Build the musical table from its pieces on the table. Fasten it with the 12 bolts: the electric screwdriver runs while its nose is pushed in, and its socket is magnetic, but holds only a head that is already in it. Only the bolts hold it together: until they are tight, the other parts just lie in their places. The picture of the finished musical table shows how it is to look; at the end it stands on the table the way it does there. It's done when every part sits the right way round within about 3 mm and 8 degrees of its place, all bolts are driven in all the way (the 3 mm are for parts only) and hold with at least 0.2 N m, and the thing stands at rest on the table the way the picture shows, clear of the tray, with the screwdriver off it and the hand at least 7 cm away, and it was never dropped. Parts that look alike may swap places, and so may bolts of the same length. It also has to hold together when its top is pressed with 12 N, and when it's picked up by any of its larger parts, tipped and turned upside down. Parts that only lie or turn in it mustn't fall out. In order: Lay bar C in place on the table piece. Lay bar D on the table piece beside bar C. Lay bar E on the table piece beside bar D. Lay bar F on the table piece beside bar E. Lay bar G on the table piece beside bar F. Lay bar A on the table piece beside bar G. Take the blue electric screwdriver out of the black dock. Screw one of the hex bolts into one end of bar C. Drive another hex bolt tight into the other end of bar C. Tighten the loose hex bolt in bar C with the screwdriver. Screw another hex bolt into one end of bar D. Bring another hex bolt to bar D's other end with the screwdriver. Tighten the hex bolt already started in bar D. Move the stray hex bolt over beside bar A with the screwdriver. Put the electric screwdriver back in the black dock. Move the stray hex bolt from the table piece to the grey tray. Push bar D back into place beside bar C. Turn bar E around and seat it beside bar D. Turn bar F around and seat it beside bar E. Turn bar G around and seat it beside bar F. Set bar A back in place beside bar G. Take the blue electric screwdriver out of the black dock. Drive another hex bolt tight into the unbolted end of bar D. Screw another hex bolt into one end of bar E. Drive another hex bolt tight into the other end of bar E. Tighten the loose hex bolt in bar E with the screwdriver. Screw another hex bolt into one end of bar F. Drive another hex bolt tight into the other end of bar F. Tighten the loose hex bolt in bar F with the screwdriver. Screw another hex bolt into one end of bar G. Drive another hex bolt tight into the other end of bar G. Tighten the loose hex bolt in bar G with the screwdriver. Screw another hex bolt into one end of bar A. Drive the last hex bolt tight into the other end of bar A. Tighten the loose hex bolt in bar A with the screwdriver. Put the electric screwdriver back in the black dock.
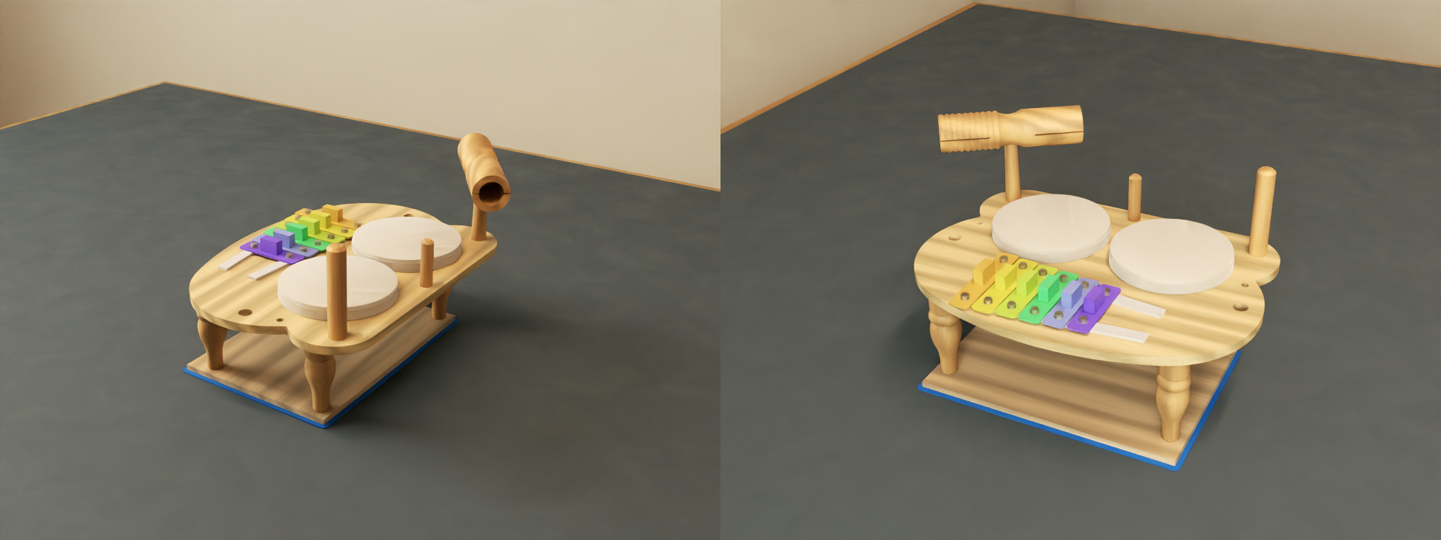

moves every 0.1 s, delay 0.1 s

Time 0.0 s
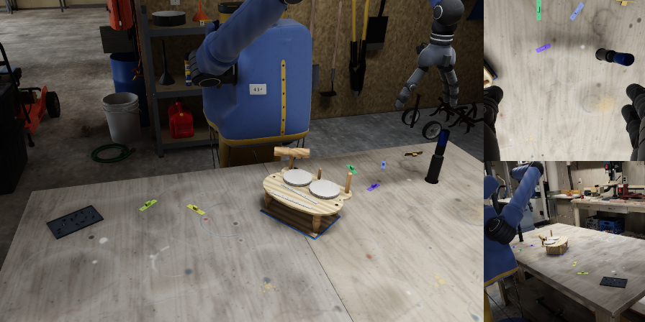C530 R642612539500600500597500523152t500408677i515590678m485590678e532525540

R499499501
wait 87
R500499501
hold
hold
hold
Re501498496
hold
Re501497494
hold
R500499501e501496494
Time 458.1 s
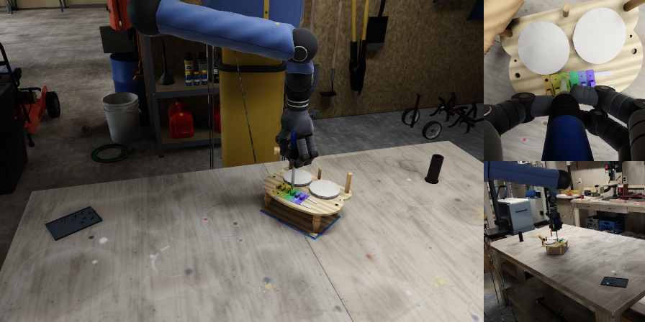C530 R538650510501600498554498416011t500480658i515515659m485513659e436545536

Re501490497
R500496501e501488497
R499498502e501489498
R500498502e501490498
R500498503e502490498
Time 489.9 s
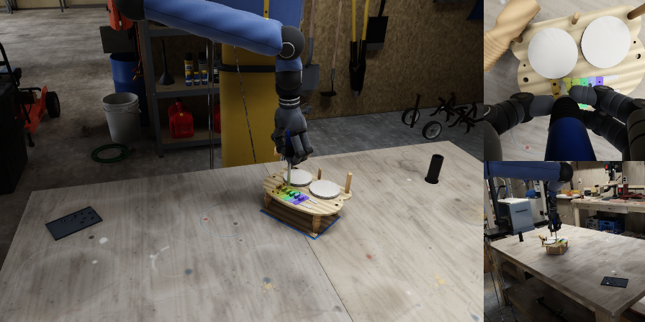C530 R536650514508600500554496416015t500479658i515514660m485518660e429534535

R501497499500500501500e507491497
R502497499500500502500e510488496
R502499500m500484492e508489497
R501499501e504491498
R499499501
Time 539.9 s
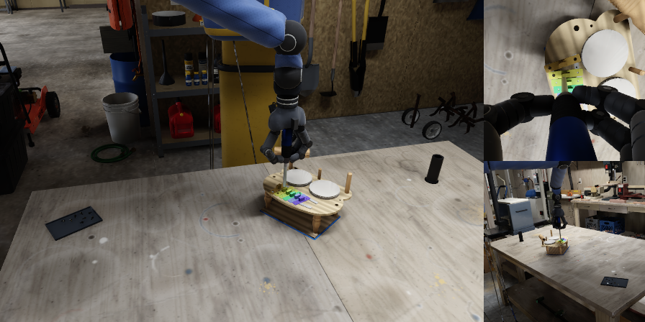C530 R531646505503600501593497537015t500479658i515518660m485515660e434515532

R505498504499526500500
R504500505499526500500
R503498502500527500500
R504498502500527500500e502510500
R504499503500526500500
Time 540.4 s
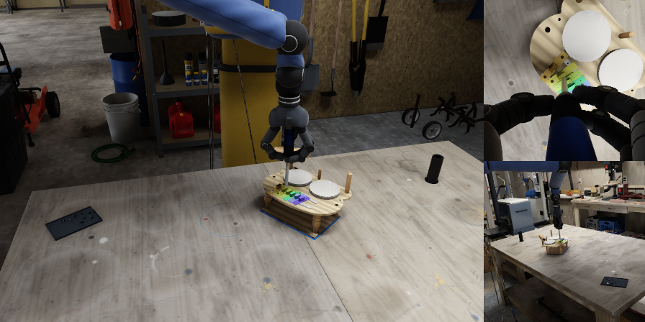C530 R533646506503600499598497481015t500479658i515518660m485515660e433522533

R505498502500526500500
R505497502500527500500
R506499503500527501500e506505500
R505499503500526500500e510492498
R504498503500523500500
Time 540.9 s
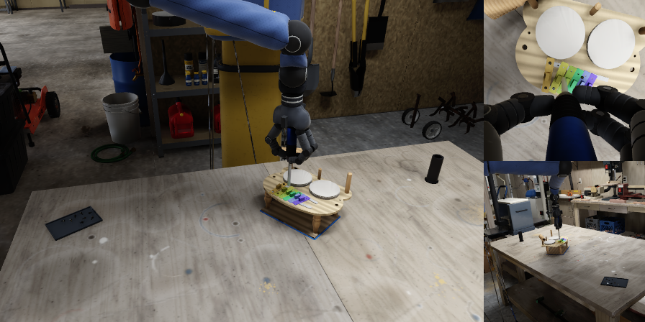C530 R535646507502600498580497440015t500479658i515518660m485515660e435525533

R504497502500519500500e504502500
R503500503500515500500
R502499501500511500500
hold
R502498501
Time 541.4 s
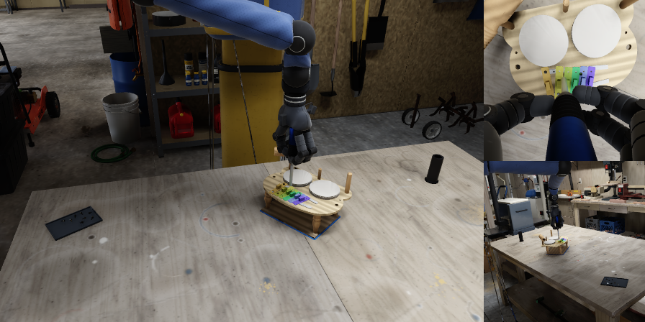C530 R536646507501600498554498416015t500479658i515518660m485515660e436525533

hold
hold
hold
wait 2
R500498501500501500500
hold
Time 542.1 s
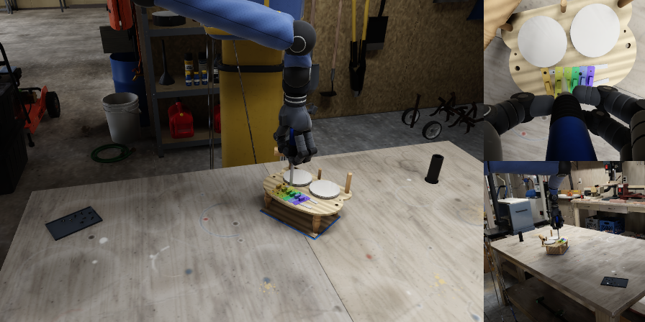C530 R537646507501600498554498416015t500479658i515518660m485515660e437525533

hold
hold
hold
hold
hold
Rm500489494
hold
hold
hold
hold
hold
hold
hold
Ri500483490
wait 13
R501500501
R500502502
R500503501
R500503500
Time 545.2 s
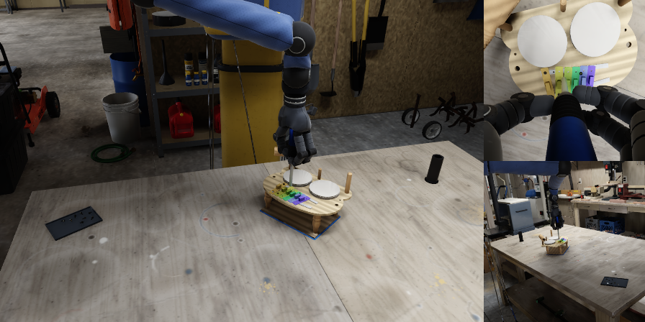C530 R536647508501600498553498415015t500479658i515518660m485515660e436526533

R500503500
R500503501
R499502501
R499501500
R499499500
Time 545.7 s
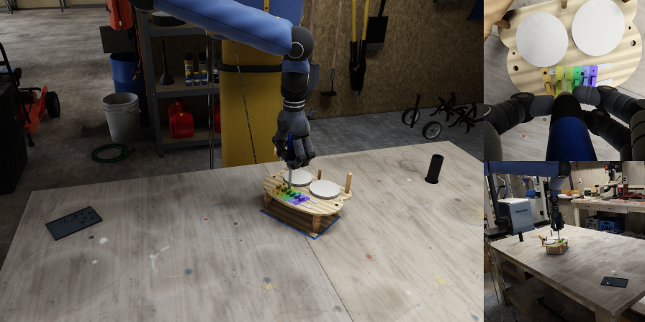C530 R535650507501600498553498415015t500479658i515518660m485515660e436528533

R499499500
R499498500
hold
R500497502
R500498503
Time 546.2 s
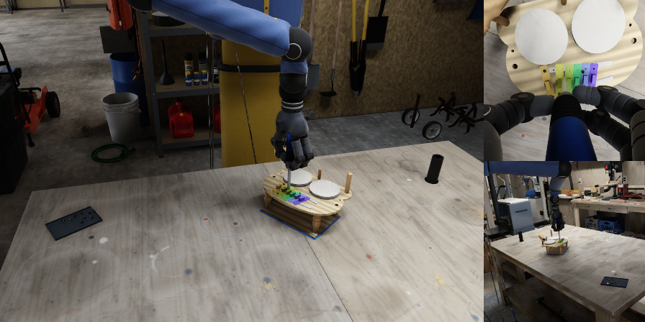C530 R535650507501600498553497415015t500479658i515518660m485515660e435528533

hold
R500498503
R502498501
hold
hold
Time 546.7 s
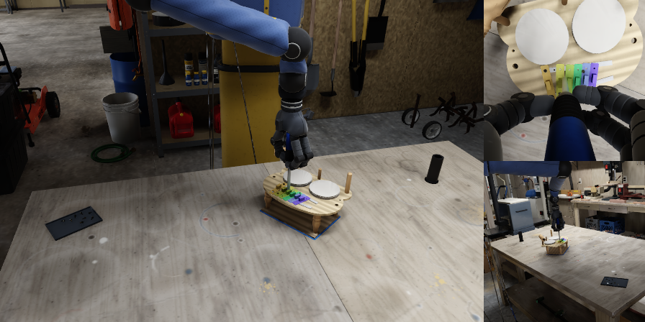C530 R534650507502600497553497415015t500479658i515518660m485515660e435528533

R501498501
hold
hold
hold
hold
hold
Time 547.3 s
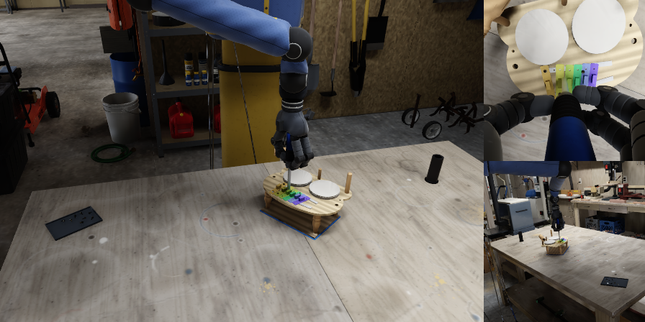C530 R535650507501600498553497415015t500479658i515518660m485515660e435528533

hold
hold
hold
hold
hold
hold
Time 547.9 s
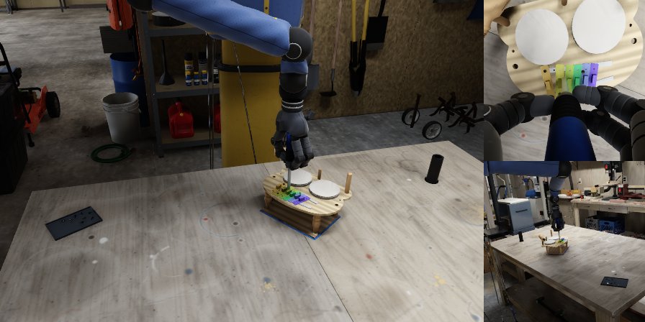C530 R535650507501600498553497415015t500479658i515518660m485515660e435528533

hold
hold
hold
hold
hold
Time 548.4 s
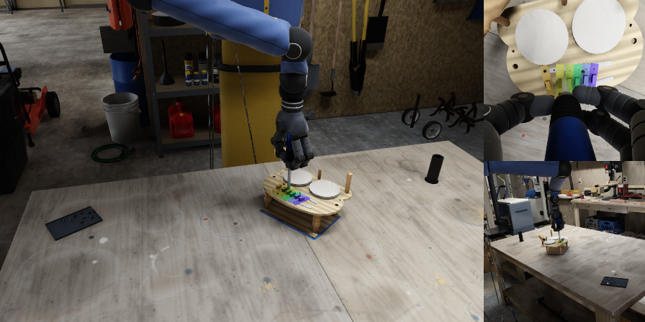C530 R535650507501600498553497415015t500479658i515518660m485515660e435528533

hold
hold
hold
hold
hold
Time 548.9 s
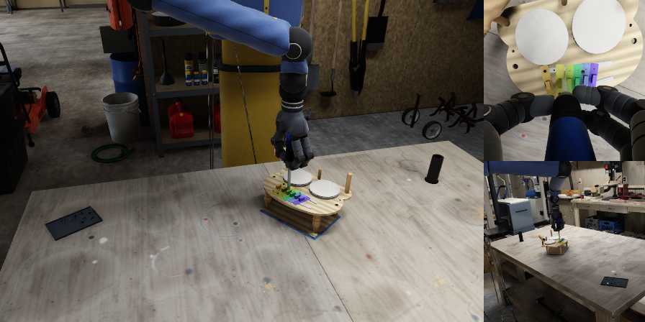C530 R535650507501600498553497415015t500479658i515518660m485515660e435528533

hold
hold
hold
hold
hold
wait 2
